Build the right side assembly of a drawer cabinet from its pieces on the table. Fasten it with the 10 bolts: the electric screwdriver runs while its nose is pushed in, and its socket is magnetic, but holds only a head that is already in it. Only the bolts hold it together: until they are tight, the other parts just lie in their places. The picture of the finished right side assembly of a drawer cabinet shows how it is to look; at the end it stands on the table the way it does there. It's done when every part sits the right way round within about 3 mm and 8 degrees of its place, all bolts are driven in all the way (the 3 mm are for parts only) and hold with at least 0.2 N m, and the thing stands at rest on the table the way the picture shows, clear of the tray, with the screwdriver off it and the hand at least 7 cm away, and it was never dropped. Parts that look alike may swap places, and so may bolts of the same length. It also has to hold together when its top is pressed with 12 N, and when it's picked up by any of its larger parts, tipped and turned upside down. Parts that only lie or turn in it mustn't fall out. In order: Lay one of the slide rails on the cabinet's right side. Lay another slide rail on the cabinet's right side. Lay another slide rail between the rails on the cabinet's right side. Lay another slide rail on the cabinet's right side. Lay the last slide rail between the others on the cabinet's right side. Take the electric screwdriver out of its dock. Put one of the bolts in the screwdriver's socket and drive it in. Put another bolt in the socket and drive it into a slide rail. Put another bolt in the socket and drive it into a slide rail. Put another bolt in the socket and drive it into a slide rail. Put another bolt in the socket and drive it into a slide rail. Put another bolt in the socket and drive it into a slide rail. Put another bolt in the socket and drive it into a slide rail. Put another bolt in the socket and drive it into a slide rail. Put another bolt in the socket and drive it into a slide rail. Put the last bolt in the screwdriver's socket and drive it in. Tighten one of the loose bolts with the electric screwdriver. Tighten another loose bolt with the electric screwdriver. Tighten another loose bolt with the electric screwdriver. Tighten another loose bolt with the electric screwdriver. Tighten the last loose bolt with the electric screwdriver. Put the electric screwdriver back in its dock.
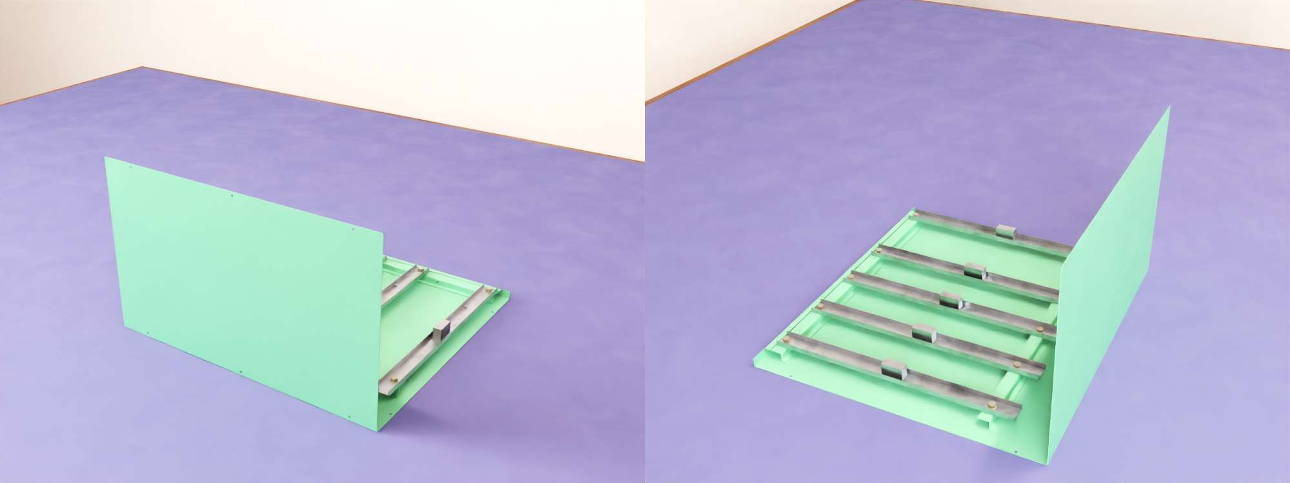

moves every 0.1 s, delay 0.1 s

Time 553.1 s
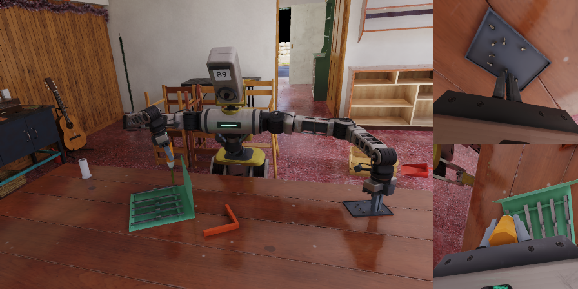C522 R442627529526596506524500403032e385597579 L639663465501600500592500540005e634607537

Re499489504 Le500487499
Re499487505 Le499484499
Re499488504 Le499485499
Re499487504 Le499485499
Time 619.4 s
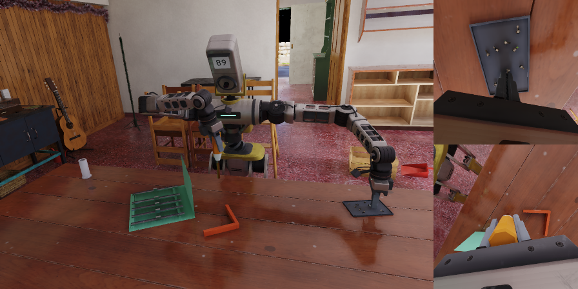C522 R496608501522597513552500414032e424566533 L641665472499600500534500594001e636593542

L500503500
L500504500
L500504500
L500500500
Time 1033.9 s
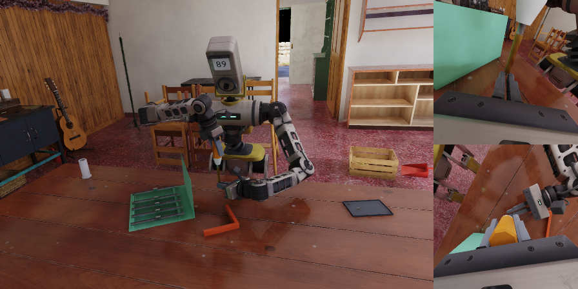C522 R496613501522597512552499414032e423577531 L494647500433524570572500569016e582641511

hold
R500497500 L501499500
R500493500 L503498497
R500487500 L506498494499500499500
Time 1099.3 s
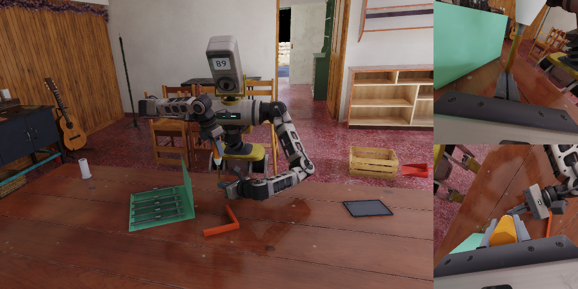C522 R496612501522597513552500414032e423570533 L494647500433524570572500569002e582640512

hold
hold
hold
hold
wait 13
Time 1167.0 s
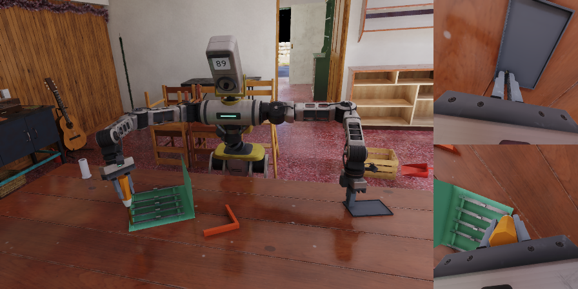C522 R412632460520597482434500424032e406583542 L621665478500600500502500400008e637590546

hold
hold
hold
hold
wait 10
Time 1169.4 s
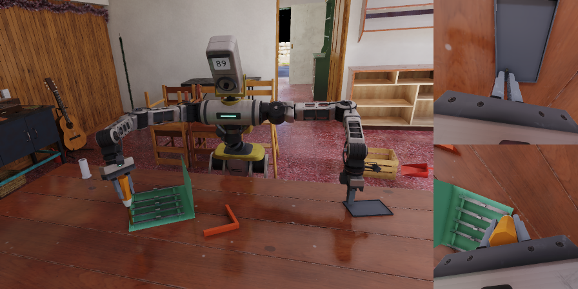C522 R412632460520597483434500424032e406583542 L621662479500600500478500402008e638589546

hold
hold
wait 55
L500501501
L500501501500503500500
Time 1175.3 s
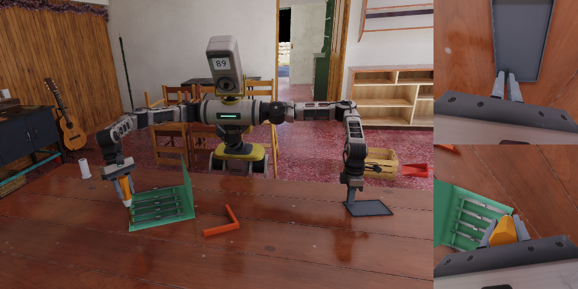C522 R412632460519597483434500424032e406583542 L621663479500600500478500403008e638589547

L500500501500504500500
hold
L500500501
hold
hold
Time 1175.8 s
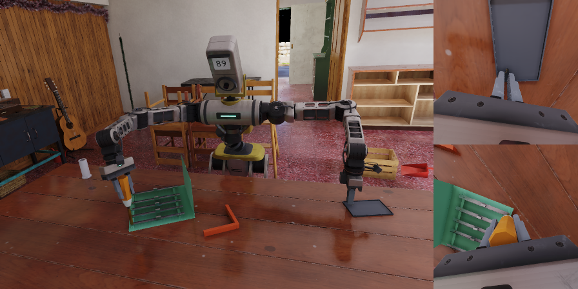C522 R412632460519597483434500424032e406583542 L621663479500600500474500403008e638589547

hold
hold
hold
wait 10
L500502500
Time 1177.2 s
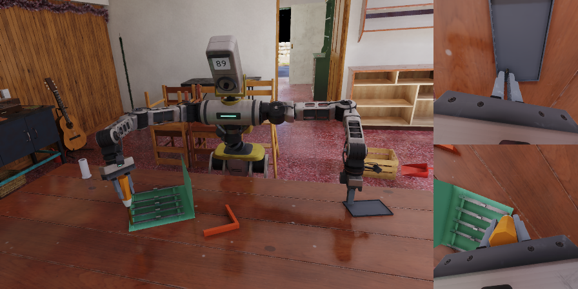C522 R412632460519597483434500424032e406583542 L621663479500600500474500403008e638589547

L500504500
L501505501
L501504501
L500503500
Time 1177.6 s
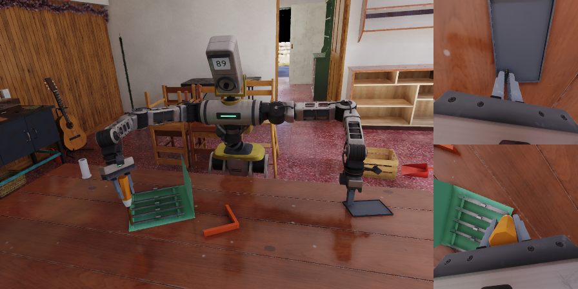C522 R412632460519597483434500424032e406583542 L621664479500600500474500403008e638589547

L500504500
L500504500
L500503500
L500500500
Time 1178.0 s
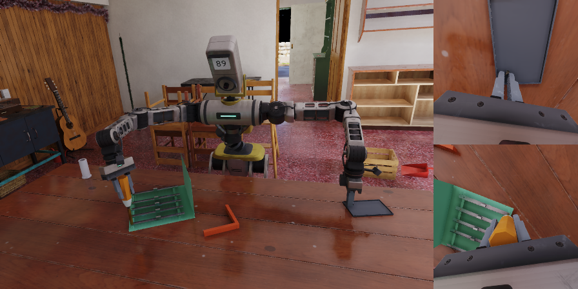C522 R412632460520596482434500424032e406583542 L621665479500600500474500403008e637589546

hold
hold
hold
hold
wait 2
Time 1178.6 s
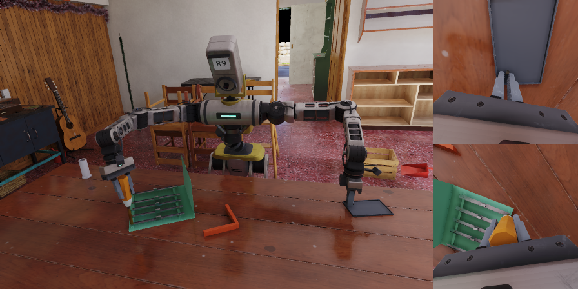C522 R412632460519597483434500424032e406583542 L621665479500600500474500403008e637589546

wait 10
R501499500500500501500 L500500500500500500492
R504500500500500504500
R509501501499500508500
R513502501499500513500
R516503501499500515500
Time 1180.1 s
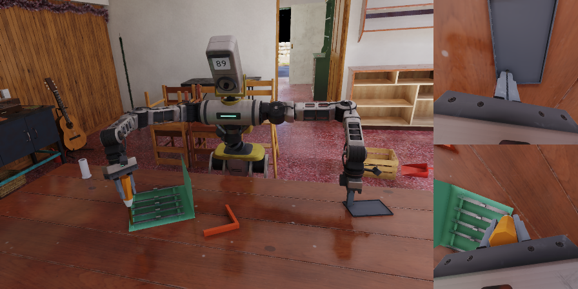C522 R414632460513598482435495424032e406582542 L621665479500600500474500403001e637589546

R518504501499500517500
R518504502498500517500
R518505502498500516500
R516504501499499514500
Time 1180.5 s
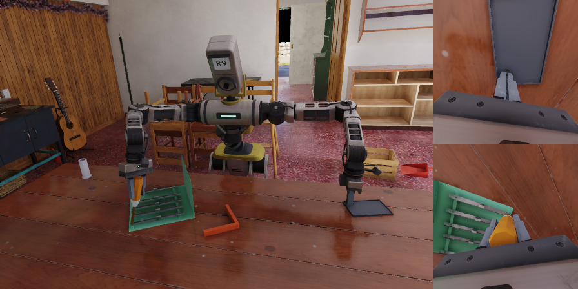C522 R422634461486597480438476425032e409577541 L621665479500600500474500403002e637589546

R512502500500499511500
R509499500500500507500
R506496501
R505493502500500499500
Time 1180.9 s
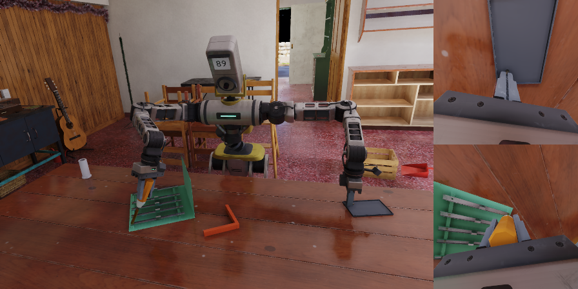C522 R427635461473594480443467425032e412576538 L621665479500600500474500403002e637589546

R508492504500500496500
R508493505500500496500
R505496504500500497500
hold
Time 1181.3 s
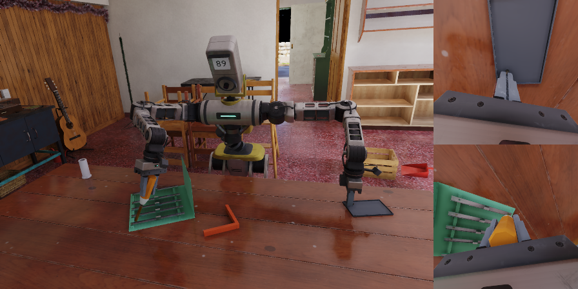C522 R429632462476595479442469425032e412574539 L621665479500600500474500403002e637589546

hold
R500499500
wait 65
L500499500
L500495500
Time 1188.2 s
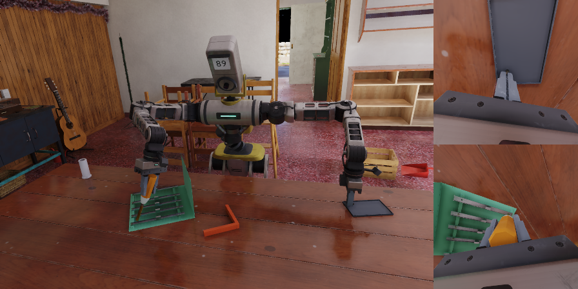C522 R430632463478595479441470425032e411575539 L621665479500600500474500403002e637589546

L497490500500501500500
L491486502500505500500
L482485503500511500500
L472487504500521500500
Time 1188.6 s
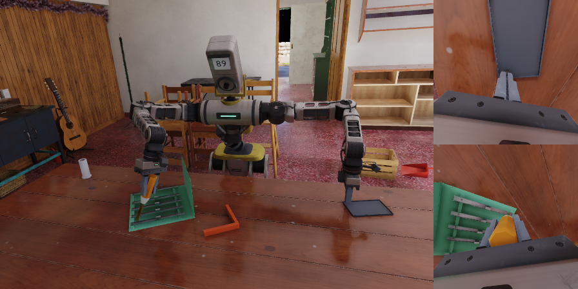C522 R430632463478595479441470425032e411575539 L619661480500600500469500405002e638588547

L465491505500529500500
L463494505500534500500
L463496504500536501500
L463497504501536501500
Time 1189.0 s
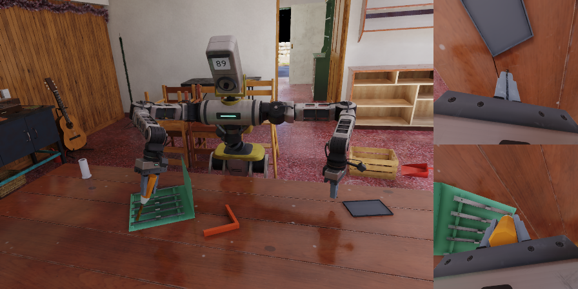C522 R430632463478595479441470425032e411575539 L602657482500600500426500432002e637591544

L463497504500536500500
L463497504500536500500
R500497500 L462496505500536500500
R501492500 L462497505500536500500
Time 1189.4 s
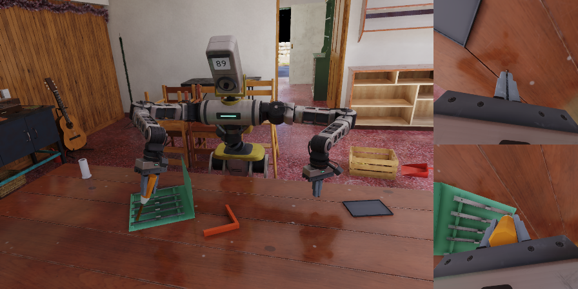C522 R430632463478595480441470425032e411574539 L586655484500600500402500480002e634598537

R506487497500498500500 L463498505500536500500
R516483490500495499500 L463498505500536501500
R526482483501492497500 L463498505500536501500
R536483479501488496500 L463498505500536500500e481515475
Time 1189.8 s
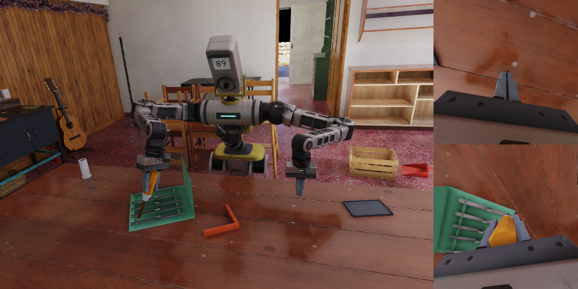C522 R434627460480596479445471422032e414573538 L572654486499600500404499528002e630605531

R542485478501484495500 L462499505500537500500
R544486480501483495500 L463499504500537500500
R545486483501483495500 L463500505500536500500
R547487487502483495500 L463499504500536500500
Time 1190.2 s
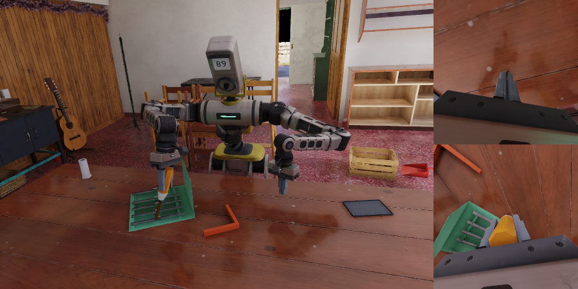C522 R452621451492597478462477411032e426573530 L556654488500600500433500574002e621611520

R548486492502483495500 L463499504500536501500e473506477
R548485499502484495500 L463499504500536501500e474498478
R547484507502484495500 L462499505500536504500
R545485515503484495500 L460499505499536512500
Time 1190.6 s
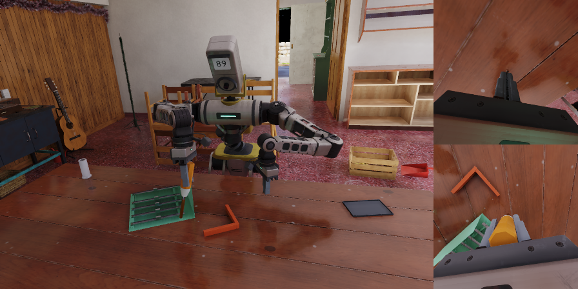C522 R475614449506598482487483402032e442572524 L537653490498600501488499599002e607614508

R541487524504484496500 L458499506501536521500
R535487533504483496500 L456498508506536529500
R528489540504483496500 L455497510511536533500
R521491544504484496500 L456495511515535534500
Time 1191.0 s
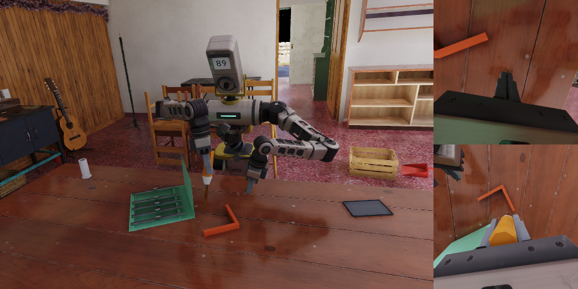C522 R490610460515598489508488401032e443570525 L521653493469594514535497594002e605617508

R516492547505484496500 L458494512518530533500
R510493549506484497500 L460492512522522531500
R506494550506484497500 L464492510523514528500
R502496550506484497500 L470492508523507526500
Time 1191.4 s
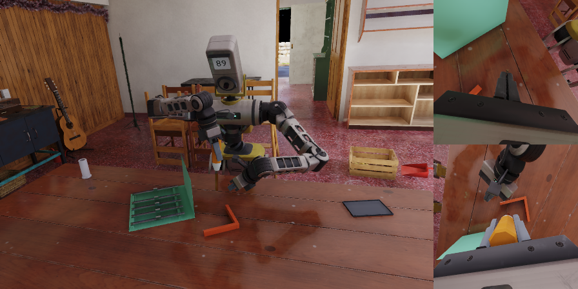C522 R496607480521598500531493405032e434569528 L503650498444561555570499572002e595627507

R500497547506485498500 L477493506521502522500
R498499540505488499500 L485495503516500515500
R498501529503491499500 L492497502509499509500
R498503516502495499500 L496499501504500504500
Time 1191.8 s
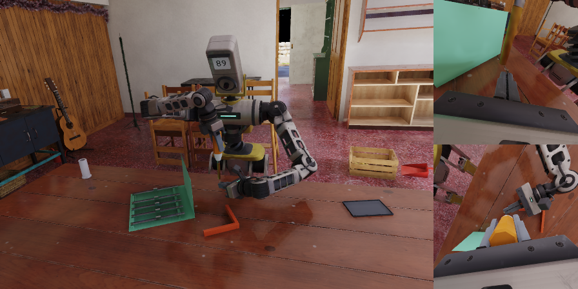C522 R497606500522597511550498414032e425570531 L494647500433525570572500569002e584638511

R499504506
R499503501
R500501500
R500500500
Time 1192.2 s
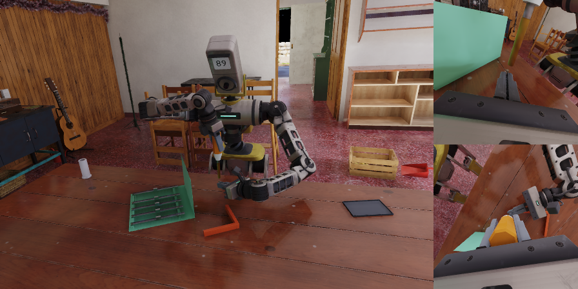C522 R496608501523597513552499414032e424571532 L494647500433524570572500569002e583638511

hold
hold
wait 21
R500500500
R499502500
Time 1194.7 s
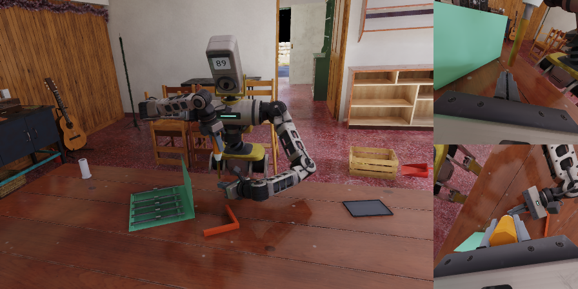C522 R496608501523597513552499414032e424572531 L494647500433524570572500569002e583638511

hold
R500501500
R500500500
R500501500
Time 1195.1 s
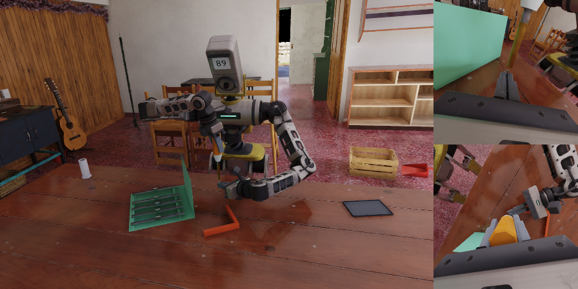C522 R496609501523597513552499414032e424572532 L494647500433524570572500569002e583638511

R499501500
R499501500
R500501500
R500501500
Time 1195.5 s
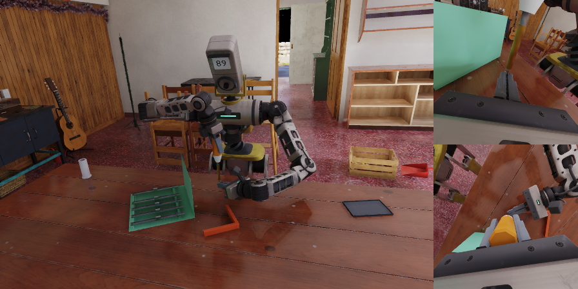C522 R496610501523597513552499414032e423572531 L494647500433524570572500569002e583638511

R500501500
hold
R500501500
hold
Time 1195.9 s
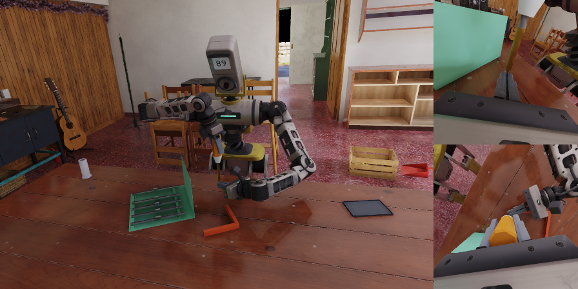C522 R496611501523597513552499414032e423573531 L494647500433524570572500569002e583638511

R499501500
hold
R500501500
R500501500 L500499500
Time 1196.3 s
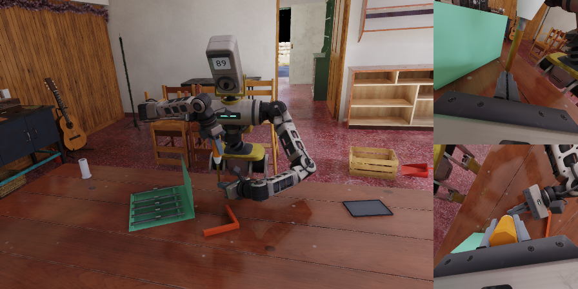C522 R496611501523597513552499414032e423573531 L494647500433524570572500569002e583638511

R500501500
R500501500
R500502500
R500499500 L500499500500500500500
L500499500
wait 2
